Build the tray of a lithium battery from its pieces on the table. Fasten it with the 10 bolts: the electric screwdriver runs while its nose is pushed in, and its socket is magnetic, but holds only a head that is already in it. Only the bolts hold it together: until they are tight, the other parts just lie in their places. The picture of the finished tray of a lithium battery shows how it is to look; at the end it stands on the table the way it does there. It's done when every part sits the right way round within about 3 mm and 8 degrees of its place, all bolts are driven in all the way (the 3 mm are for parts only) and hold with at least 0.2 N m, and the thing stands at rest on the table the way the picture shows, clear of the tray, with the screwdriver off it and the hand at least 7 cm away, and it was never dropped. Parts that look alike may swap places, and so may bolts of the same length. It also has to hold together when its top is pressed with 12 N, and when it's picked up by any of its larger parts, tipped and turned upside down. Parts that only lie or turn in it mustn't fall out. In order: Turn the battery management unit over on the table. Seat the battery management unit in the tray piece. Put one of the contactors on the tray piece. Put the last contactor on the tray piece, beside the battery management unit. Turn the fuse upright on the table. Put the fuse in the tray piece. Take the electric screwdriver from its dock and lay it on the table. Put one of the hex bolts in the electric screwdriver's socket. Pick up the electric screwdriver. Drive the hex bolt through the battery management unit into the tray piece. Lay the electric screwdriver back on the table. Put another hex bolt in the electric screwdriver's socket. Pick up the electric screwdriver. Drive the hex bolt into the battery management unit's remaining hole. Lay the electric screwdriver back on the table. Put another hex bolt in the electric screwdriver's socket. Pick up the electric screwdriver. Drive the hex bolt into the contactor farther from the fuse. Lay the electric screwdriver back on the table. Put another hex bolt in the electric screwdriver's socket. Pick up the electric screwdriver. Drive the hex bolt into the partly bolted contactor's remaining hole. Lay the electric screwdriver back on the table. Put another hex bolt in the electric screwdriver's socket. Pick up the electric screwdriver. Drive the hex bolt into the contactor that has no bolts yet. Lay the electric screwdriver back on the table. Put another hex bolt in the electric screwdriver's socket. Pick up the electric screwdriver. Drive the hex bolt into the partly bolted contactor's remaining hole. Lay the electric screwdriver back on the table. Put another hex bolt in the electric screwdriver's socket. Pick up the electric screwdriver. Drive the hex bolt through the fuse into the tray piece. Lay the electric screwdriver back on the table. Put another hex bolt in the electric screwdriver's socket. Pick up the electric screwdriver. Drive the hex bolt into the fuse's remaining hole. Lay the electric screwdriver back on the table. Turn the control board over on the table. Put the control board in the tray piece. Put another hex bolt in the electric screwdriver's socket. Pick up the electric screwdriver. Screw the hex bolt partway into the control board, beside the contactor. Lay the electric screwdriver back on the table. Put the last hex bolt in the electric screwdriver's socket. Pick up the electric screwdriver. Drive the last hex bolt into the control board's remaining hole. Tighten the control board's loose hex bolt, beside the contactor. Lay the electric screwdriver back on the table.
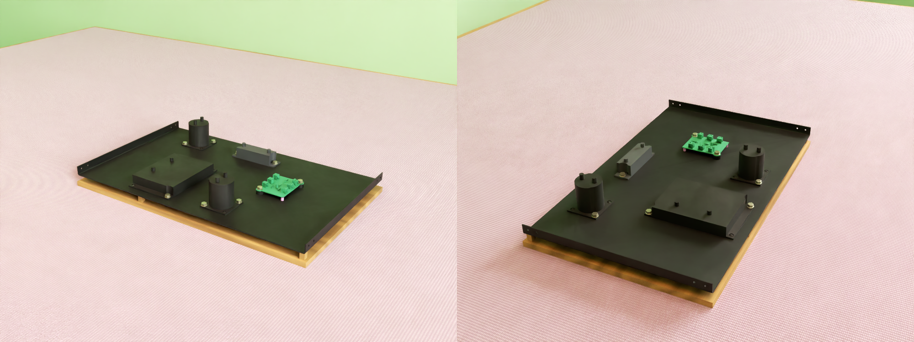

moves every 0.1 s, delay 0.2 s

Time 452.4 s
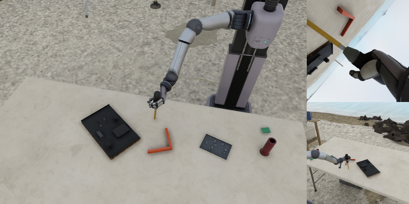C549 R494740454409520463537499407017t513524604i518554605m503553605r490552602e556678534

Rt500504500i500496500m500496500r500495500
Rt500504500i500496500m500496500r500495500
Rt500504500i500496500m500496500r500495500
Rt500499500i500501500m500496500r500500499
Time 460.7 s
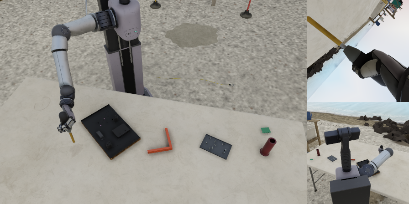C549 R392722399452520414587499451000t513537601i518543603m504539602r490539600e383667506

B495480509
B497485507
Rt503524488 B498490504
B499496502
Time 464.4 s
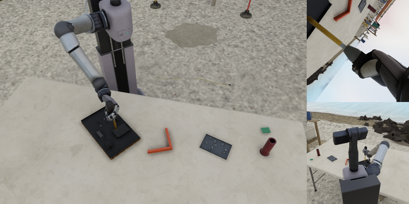C549 R446724416481527406598497479000t513537602i518543603m504539602r490539600e395656497

hold
hold
hold
hold
hold
Ri498482490
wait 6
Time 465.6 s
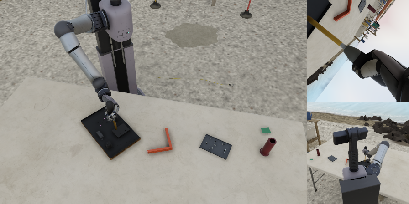C549 R446724416481527406598497479000t513537602i518542603m504539602r490539600e395656497

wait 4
Rt503523489
hold
hold
Rt503523488
R500500500t503524488
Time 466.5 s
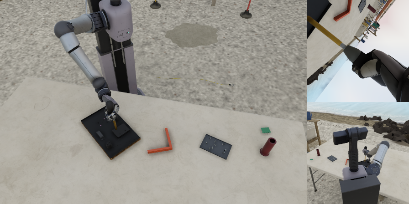C549 R446724416481527406598497479000t513536602i518542603m504539602r490539600e395656497

R498506494499501501500
R497512488498502502500t503523488
R496518488498502502500
R497520491
R499521497499501501500
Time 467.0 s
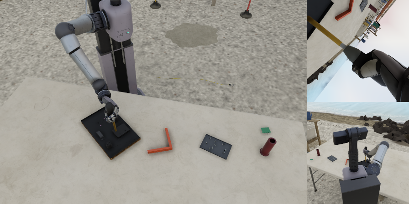C549 R445727414479525405598498478000t513536602i518542603m504539602r490539600e397660495

R500519500
R501513501
hold
hold
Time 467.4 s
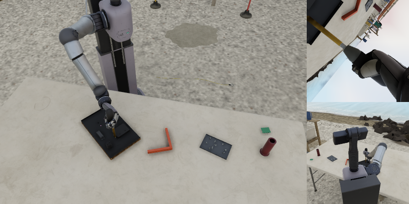C549 R444734412478524405597499477000t513537602i518542603m504539602r490539600e400665493

hold
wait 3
R500499502t503523489
R500501502
R500502502
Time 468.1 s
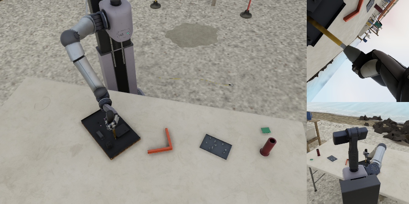C549 R444735411478523405597499477000t513537602i518542603m504539602r490539600e401665492

R501503501t503523488
R501503501
R501503502
hold
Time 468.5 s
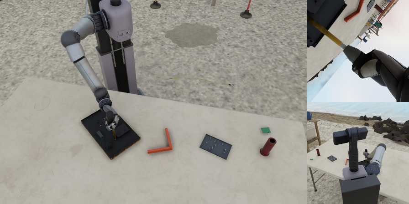C549 R444737411478523405597499477000t513536602i518542603m504539602r490539600e401666492

R500498502
R500498501
hold
hold
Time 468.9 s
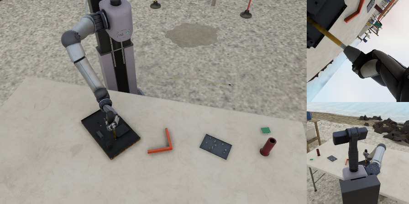C549 R444737412478524405597499477000t513537602i518542603m504539602r490539600e401666492

hold
hold
hold
Rt504522489
hold
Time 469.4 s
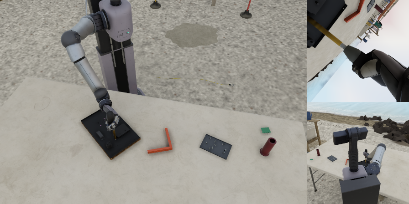C549 R444737411478524405597499477000t513537602i518542603m504539602r490539600e401666492

R501500502
R501501502
R501502502
R500498501
hold
R500498501
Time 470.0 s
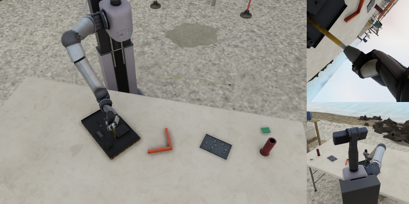C549 R444737412478524405597498477000t513536602i518542603m504539602r490539600e401667492

hold
hold
hold
hold
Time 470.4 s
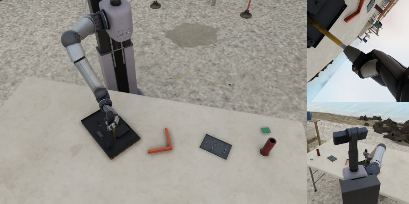C549 R444737412478524405597499477000t513536602i518542603m504539602r490539600e401666492

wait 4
Ri498482489
hold
hold
hold
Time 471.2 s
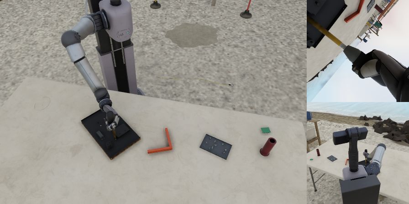C549 R444737412478524405597499477000t513536602i518542602m504539602r490539600e401666492

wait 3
R501496501
R501493501
hold
hold
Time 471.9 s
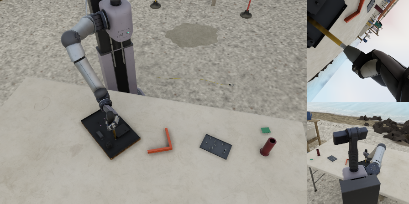C549 R444736411478524405597499477000t513536602i518542602m504539602r490539600e401666492

R500496502
hold
hold
hold
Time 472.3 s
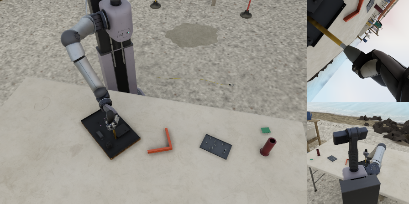C549 R444735411478523405597499477000t513536602i518542602m504539602r490539600e401665492

hold
hold
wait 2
Ri498483490
hold
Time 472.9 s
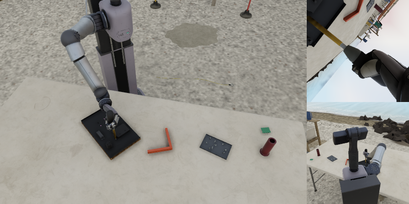C549 R444735411478523405597499477000t513536602i518542602m504539602r490539600e401665492

hold
hold
Ri498483491
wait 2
Ri498482489
hold
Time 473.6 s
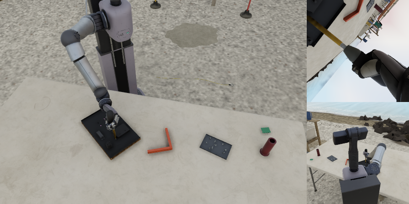C549 R444735411478523405597499477000t513536602i518542603m504539602r490539600e401665492

hold
Ri498483490
Ri498483491
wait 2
Ri498482490
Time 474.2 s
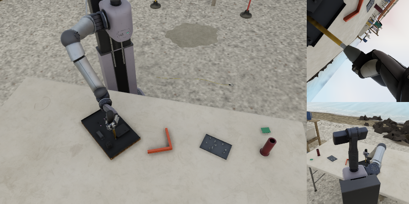C549 R444735411478523405597499477000t513536602i518542603m504539602r490539600e401665492

hold
R501499502
R503499503
R505500504
R505499505r500499500
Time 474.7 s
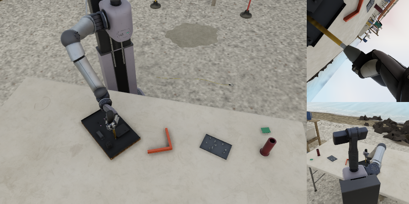C549 R445736412478523405597499477000t513536602i518542603m504539602r490539600e401665492

R504499505
hold
hold
R501498502
